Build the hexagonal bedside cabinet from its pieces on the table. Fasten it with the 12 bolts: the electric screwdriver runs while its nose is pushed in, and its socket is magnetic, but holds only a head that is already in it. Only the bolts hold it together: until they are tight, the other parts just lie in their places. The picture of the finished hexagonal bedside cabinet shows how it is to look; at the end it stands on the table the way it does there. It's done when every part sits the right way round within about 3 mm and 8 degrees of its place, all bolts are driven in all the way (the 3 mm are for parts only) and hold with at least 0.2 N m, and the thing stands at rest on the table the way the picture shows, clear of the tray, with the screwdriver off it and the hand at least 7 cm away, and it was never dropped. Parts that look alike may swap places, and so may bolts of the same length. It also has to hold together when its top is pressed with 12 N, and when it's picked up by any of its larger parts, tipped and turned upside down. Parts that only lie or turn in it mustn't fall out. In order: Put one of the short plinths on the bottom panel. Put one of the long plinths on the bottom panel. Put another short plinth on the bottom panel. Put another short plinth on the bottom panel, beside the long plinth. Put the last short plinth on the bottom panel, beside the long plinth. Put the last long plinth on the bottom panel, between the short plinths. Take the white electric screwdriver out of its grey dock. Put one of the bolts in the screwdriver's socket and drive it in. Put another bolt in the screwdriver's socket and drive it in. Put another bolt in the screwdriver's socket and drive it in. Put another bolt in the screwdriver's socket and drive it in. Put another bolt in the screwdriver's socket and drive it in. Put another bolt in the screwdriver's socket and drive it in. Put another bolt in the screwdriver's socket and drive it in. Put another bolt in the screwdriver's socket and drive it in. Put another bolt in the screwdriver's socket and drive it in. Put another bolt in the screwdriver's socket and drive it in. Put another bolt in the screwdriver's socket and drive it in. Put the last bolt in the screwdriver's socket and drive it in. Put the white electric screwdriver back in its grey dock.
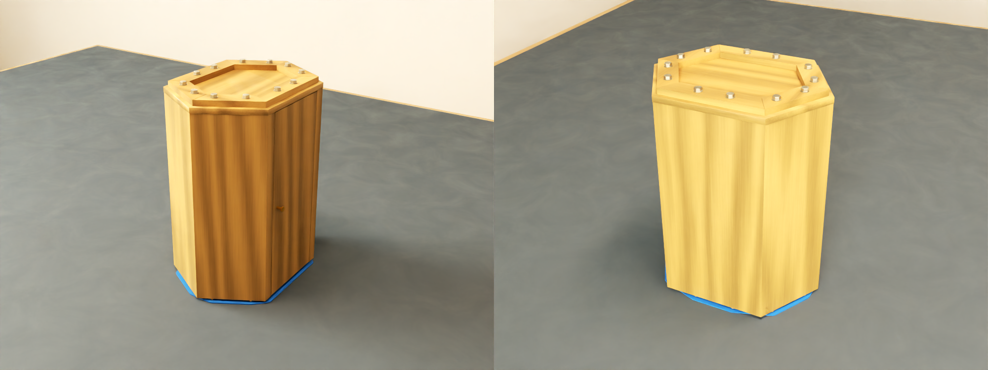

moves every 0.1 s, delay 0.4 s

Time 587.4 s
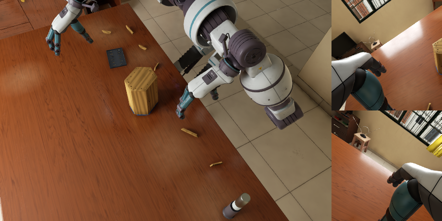C557 R400676449500600500411500454119t521487652i530630654m506630655e384677553 L525675374500600500589500546119t521514652i530370654m506370654e618709388

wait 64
R500498500 L500498500
R500492500 L501492500
R501483500e503485501 L501485500e493491497
R501476501e504477502 L501478501e491485497
R501471501e506473502 L500472501e493478498
R500470501e506473501 L500469501e494474499
R500466500e507469501 L499466500500500500500e494471499
R500465499500500501500e507468501 L499465499e494469500
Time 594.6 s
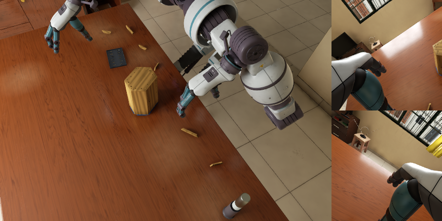C557 R400671449500600500411500454119t521487652i530630654m506630655e384675553 L525670374500600500589500546119t521514652i530370654m506370654e616707387

R500465499e507469501 L500465500e494469502
R500467500e508471501 L500467500e494471503
R500471500e508475502 L500471500e493475505
R500478500e508480502 L499477500e493480506
R499485499500500499500e507487502 L499483499e493486507
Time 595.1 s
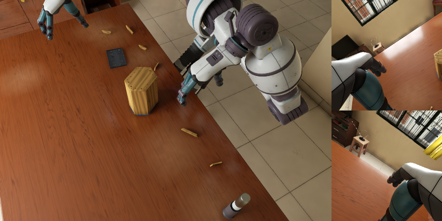C557 R401654449499600500411500454119t521487652i530630654m506630655e386659553 L525653374500600500589500546119t521514652i530370654m506370654e613693384

Re506494502 L499491499e493494507
R499500499 Le494500506
Re503502501 L499501500
hold
hold
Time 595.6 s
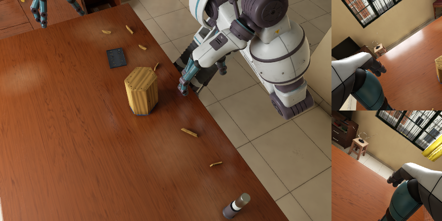C557 R401642449500600500411500454119t521487652i530630654m506630655e388647553 L525641374500600500589500546119t521514652i530370654m506370654e611681383

hold
hold
hold
hold
hold
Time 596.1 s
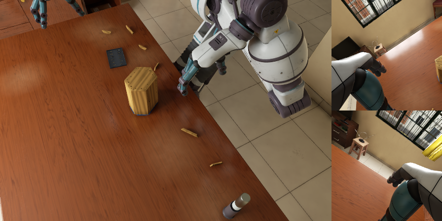C557 R400643449500600500411500454119t521487652i530630654m506630655e389647553 L525641374500600500589500546119t521514652i530370654m506370654e610681385

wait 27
B496502499
B490507499
B481512497
B472518496
B464523495
B458527494
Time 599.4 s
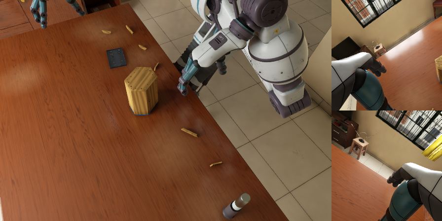C557 R401643449500600500411500454119t521487652i530630654m506630655e390647553 L525641374500600500589500546119t521514652i530370654m506370654e610681384

B452530493
B447534493
B444537492
B441538491
B439539491
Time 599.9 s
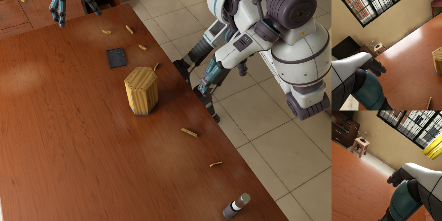C557 R420642449500600500411500455119t521487652i530630654m506630655e407647554 L543641372500600500590500544119t521514652i530370654m506370654e626681382

B439539492
B440539492
B442537492
B446535492
B451532493
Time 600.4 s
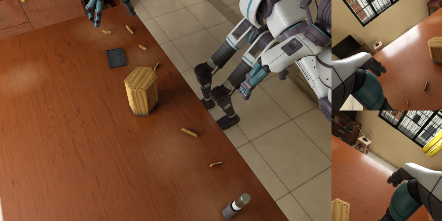C557 R452642450500600500409500458119t521487652i530630654m506630655e442647555 L573641369500600500591500542119t521514652i530370654m506370654e655681376

B456529493
B462524494
B469519495
B477514497
B486509498
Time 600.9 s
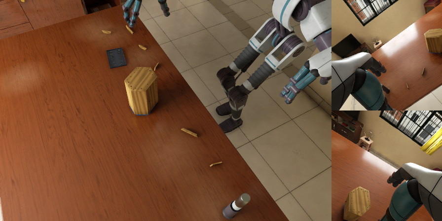C557 R484642449500600500408500460119t521487652i530630654m506630655e477647554 L602641365500600500592500539119t521514652i530370654m506370654e685681370

B494504499
hold
hold
hold
hold
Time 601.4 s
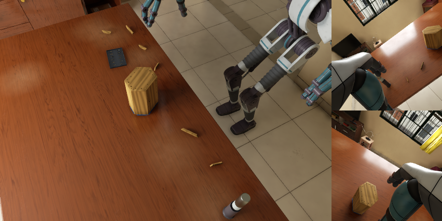C557 R498642449500600500408500462119t521487652i530630654m506630655e495647554 L615641363499600500592501538119t521514652i530370654m506370654e700681366

hold
hold
hold
hold
hold
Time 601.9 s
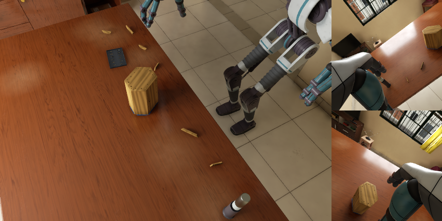C557 R497642449500600500408500462119t521487652i530630654m506630655e495647554 L614641363500600500593500538119t521514652i530370654m506370654e700681366

hold
hold
hold
hold
hold
hold
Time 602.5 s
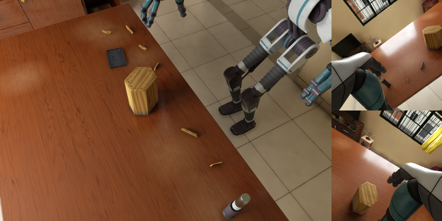C557 R497642449500600500408500462119t521487652i530630654m506630655e495647554 L614641363500600500593500538119t521514652i530370654m506370654e700681366

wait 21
Li498500500m500512500
Li495500500m500542491
Li493500499m501566464
Li494500499m503556446
Lm501528457
Lm501507477
Lm501502490
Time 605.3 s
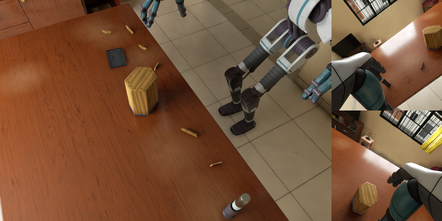C557 R497642449500600500408500462119t521487652i530630654m506630655e495647554 L614641363500600500593500538107t521514652i526371653m506403649e700681366

hold
Lm500500498
hold
hold
hold
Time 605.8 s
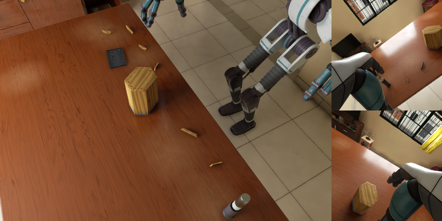C557 R497642449500600500408500462119t521487652i530630654m506630655e495647554 L614641363500600500592500538086t521514652i522371653m509446594e700681366

L498501500
L495503499501500500500
L492505499501499500500e495503499
L489506499501499500500e491505498
L485507499502499501500
L482509498502499501500e490505498
L479511498502499501500e486507497
L476512499502499501500e484508497
